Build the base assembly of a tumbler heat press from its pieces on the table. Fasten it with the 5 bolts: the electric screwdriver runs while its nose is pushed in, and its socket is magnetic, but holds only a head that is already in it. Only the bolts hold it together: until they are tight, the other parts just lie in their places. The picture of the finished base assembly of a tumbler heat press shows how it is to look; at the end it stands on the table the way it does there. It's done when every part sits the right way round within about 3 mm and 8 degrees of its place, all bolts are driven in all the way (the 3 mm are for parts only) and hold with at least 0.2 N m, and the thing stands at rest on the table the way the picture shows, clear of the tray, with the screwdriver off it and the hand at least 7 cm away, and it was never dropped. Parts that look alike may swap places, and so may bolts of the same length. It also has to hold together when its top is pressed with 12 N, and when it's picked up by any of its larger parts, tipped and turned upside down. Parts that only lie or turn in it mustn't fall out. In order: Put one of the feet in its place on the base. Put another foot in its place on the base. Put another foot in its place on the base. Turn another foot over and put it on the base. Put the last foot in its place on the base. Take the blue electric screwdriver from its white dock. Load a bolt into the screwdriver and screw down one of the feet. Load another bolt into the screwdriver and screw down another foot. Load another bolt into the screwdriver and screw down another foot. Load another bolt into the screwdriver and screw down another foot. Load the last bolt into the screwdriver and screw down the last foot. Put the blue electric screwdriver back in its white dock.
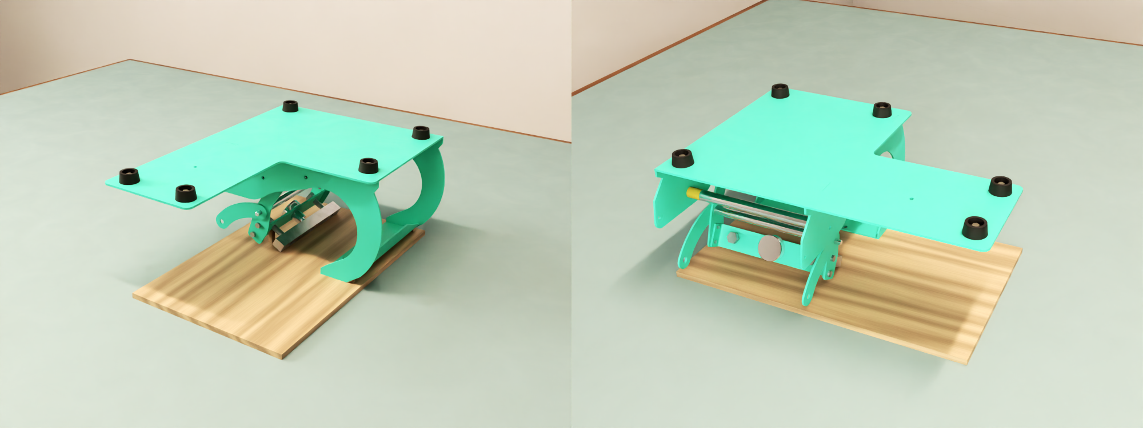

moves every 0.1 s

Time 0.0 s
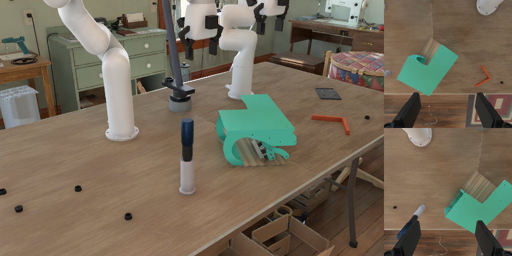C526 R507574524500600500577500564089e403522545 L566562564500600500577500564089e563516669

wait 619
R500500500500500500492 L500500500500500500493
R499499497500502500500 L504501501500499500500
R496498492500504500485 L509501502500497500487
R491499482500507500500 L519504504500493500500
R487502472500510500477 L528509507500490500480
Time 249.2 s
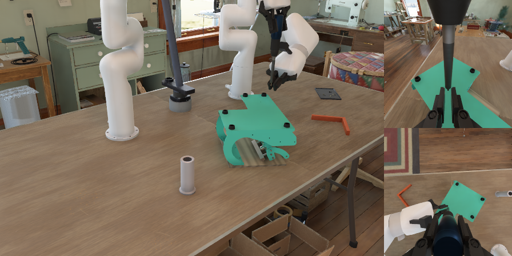C526 R567554537521594472420500440034e450517554 L569602541442543431424500564011e565515660

hold
hold
hold
hold
hold
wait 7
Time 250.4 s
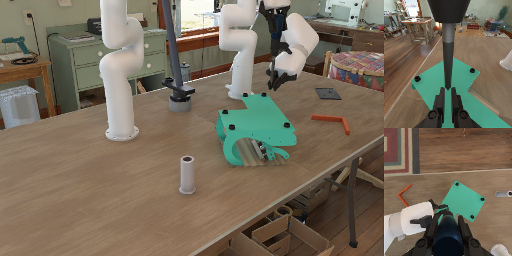C526 R567553537521594472420500440034e450517554 L569602541442543431424500564011e565515660

hold
hold
hold
hold
hold
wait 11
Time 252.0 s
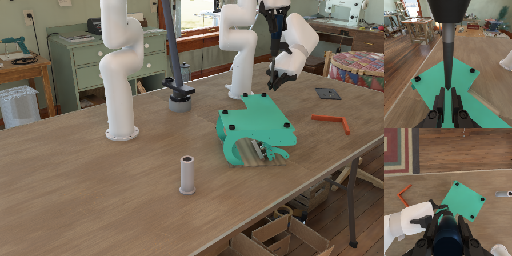C526 R567553537521594472420500440034e450517554 L569602541442543431424500564011e565515660

hold
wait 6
L501500501
L503500502
L506500505
L512501512501499499500
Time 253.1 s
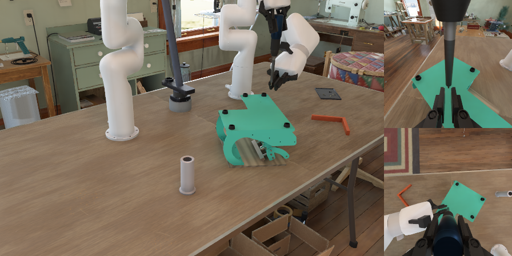C526 R567553537521594472420500440034e450517554 L570602542442543431423500564011e566515661

R500498499 L518502519503498498500
R501496496 L525503526505496496500
R502495491 L528506533508494494500e503504535
R504496482 L531509537510492493500
R507499473 L531512538511491492500
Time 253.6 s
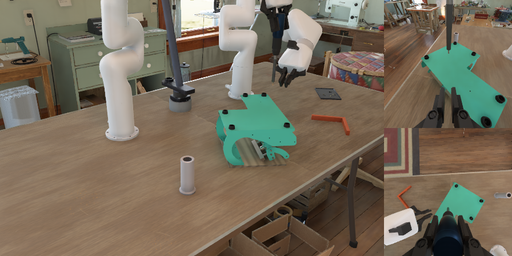C526 R568552533521594472420500440034e451518553 L583605557452555431418500557011e566517676

R509504464 L533515540512491492500
R510510461 L535515541513491492500
R510518461500500500500 L536515541514491493500
R509524462 L536514542514491493500
R507528467 L535515542514491493500
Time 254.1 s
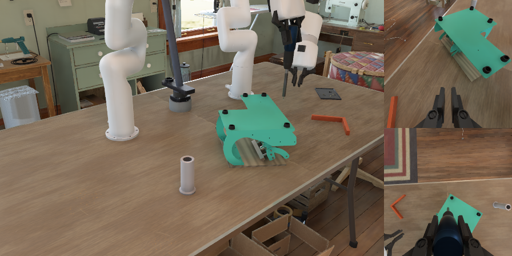C526 R573560513520594473420500440034e457520547 L602612580472575440409500542011e557520687

R506526473 L533515541514491494500
R505522482 L534514541514491495500
R502518489 L535514542514491495500
R500509495 L534515541515491495500
R500504499 L534515541515491496500
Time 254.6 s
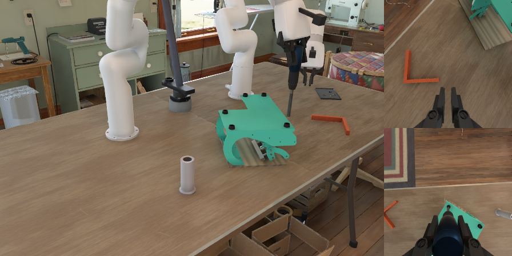C526 R575571504521594472420500440034e459521544 L620620602489589457403500526011e550519684

L534514541515491497500
L534513541515491497500
L533513539515491497500
L535515540516490498500
L534517540516491499500
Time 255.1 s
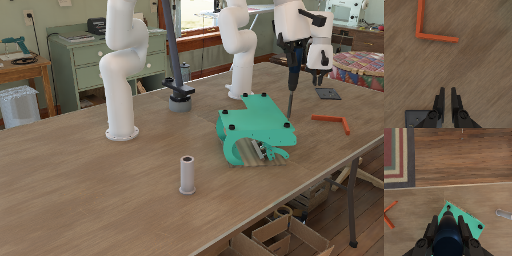C526 R575571504521594472420500440034e458521544 L637627624498598481400500509011e554516673

L535519542515491499500
L534519541515491499500
L535520540516491499500
L534521539515491500500
L532521538514491501500
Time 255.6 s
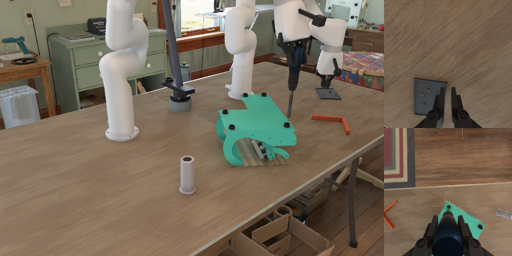C526 R575571504521594472420500440034e458521544 L655638646499600507400499492011e571516660

L529521536513491501500
L523519529512493501500
L516513519508496500500
L510509511505497500500
L505504505
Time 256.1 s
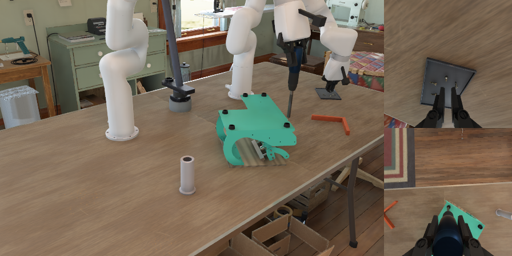C526 R575571504521594472420500440034e458521544 L666646659495597524402500481011e586521651

L501502501501500500500
hold
hold
hold
L500499499
hold
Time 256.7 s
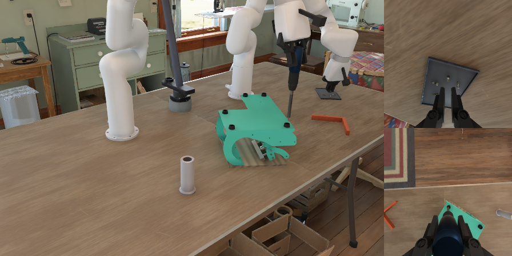C526 R576571504521594472420500440034e459521544 L666646660495597525402500481011e587521651

hold
hold
hold
hold
hold
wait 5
